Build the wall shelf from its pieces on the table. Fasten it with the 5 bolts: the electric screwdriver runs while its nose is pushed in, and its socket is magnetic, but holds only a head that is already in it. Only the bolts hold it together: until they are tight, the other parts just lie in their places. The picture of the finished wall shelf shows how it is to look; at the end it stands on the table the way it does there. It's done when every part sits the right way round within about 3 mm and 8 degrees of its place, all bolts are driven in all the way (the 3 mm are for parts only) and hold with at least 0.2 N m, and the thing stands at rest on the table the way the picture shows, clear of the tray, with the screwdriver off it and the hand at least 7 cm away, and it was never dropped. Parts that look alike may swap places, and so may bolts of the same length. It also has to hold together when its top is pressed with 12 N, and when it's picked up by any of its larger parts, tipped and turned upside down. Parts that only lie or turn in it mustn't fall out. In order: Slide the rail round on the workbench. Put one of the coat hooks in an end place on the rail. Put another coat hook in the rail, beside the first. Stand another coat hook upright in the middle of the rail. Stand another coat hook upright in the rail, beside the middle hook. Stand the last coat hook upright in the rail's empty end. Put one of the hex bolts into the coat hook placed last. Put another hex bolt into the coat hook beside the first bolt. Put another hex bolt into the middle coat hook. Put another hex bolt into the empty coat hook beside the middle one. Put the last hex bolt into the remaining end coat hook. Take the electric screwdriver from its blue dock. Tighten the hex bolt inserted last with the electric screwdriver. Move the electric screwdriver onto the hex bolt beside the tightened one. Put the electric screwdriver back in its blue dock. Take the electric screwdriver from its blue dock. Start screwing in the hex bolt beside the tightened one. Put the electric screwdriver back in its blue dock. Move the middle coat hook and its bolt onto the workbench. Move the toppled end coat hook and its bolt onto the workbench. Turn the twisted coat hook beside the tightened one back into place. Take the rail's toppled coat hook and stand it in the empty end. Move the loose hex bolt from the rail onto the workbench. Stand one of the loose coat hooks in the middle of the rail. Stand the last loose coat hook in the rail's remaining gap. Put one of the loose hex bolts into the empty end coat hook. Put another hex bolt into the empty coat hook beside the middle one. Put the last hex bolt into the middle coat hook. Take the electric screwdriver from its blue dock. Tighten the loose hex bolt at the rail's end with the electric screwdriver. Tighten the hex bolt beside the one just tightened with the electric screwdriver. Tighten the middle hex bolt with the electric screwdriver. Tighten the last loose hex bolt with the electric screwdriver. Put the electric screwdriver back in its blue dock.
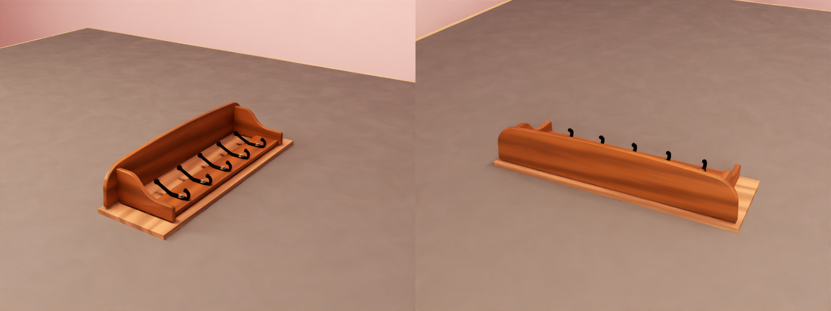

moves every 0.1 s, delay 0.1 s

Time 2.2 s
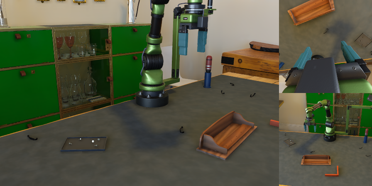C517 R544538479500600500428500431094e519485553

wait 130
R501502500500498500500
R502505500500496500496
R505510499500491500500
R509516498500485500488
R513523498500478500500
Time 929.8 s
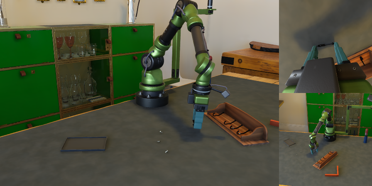C517 R554607482494600507511493599053e547500536

R502509495497500502500
R501506498
hold
hold
hold
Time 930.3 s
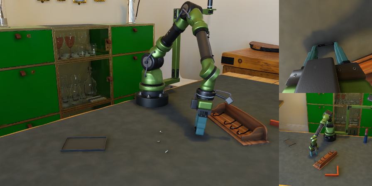C517 R555612479490599501511500599053e551503535

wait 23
R500501500
R500502500
R500503500500500500514
R500503500500500500509
hold
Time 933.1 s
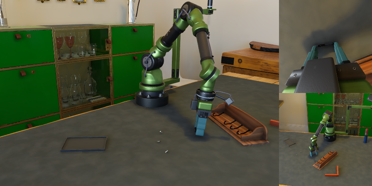C517 R555612479490599502511500599053e551503535

hold
hold
hold
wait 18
R500499500
R500497500
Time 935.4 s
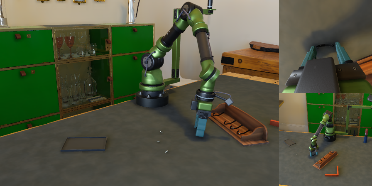C517 R554613479490599502511500599062e551503535

R500493500
R500490499500499500503
R500489499500495499500
R499488499500489499497
R499489498500483499500
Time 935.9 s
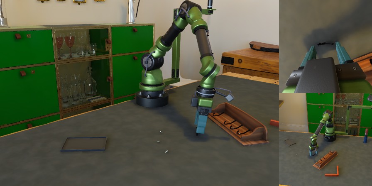C517 R555609479491600501508500600065e549501537

R499491497500479499489
R497494496500473498500
R498497496501468498495
R498499496501466498500
R498499495501464498497
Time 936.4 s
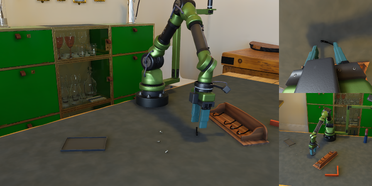C517 R553604477493600498463500593049e543497537

R497500496502464498500
R498500496502465498500
R498500496502466499500
R498502496502469499500
R498505496502474499500
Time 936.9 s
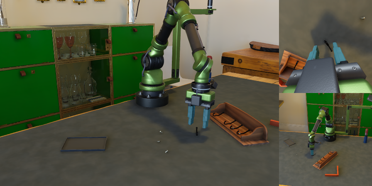C517 R552604475498600498413499549046e536497533

R499506497501480499503
R500507499501486499500
R499508499501491500500
R499507499500496500500
R500504500500499500495
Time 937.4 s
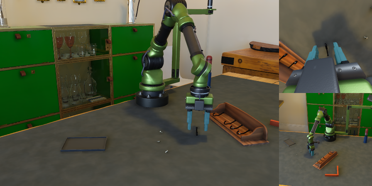C517 R552608473500600501401500515049e534499528

R500502500
R501501500
R500501500500500500505
hold
R500500500
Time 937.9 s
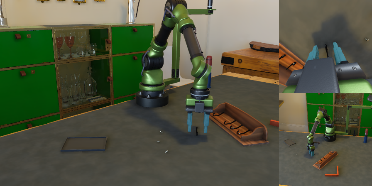C517 R552609473500600501401500514044e534499528

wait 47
R500501500500500500483
R500503500500501500500
R500506501500501500474
R500508501
R500507500500501500500
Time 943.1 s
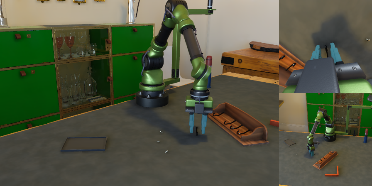C517 R552611473500600501401500515025e534500527

R500505500
R500503500500500500482
hold
hold
hold
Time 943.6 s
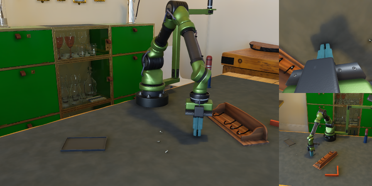C517 R552613473500600501401500516004e535501526

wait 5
Re504500502
hold
hold
hold
hold
R500498500
R500495500
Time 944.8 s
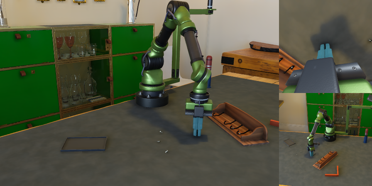C517 R552613473500600501401500516004e536501526

R501490501500502500500
R503486504500504500500
R508482508500509500500
R513479513500514500500
R519479519500520500500
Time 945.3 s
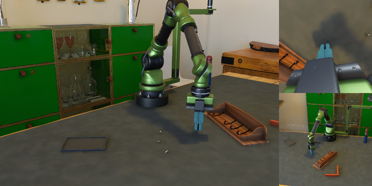C517 R553607475500600501403500523004e536498531

R523481524500527500500
R528485528500532500500
R531491531500535500500
R531498532501535500500
R529504530501533500500
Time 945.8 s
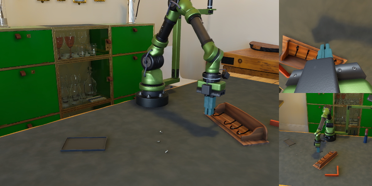C517 R567598490500600500428500569004e540492544

R524510525500529500500
R519514519500523500500
R513516514500516500500
R508515509500510500500
R504513504
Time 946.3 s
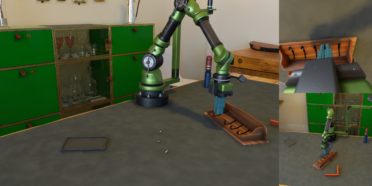C517 R579603502500600501469499595004e547494550

R502511501500501499500
R500508499
R500504499
hold
hold
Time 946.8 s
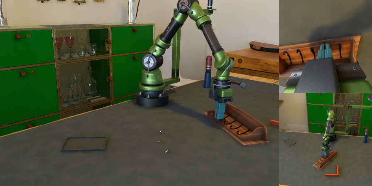C517 R580608503501600501473500596004e550496549

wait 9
R500502500
R500503500
R500502500
R500501500
hold
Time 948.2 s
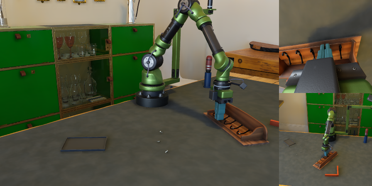C517 R580609503501600501473500596004e550496549

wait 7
R500500500500500500524
hold
hold
hold
hold
hold
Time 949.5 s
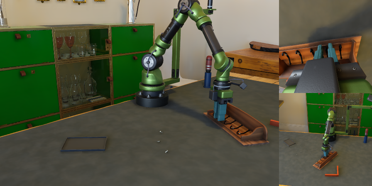C517 R580609503501600501473500596019e550496549

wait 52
R500499500
R500497500
R500494500
R499490500500501501500
R495488498500502501500
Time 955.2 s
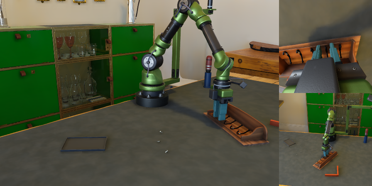C517 R580608503501600501473500596028e550495549

R491487495500503500500
R485488493500506500500
R478491490500508500500
R471496486500511500500
R465499483500513500500
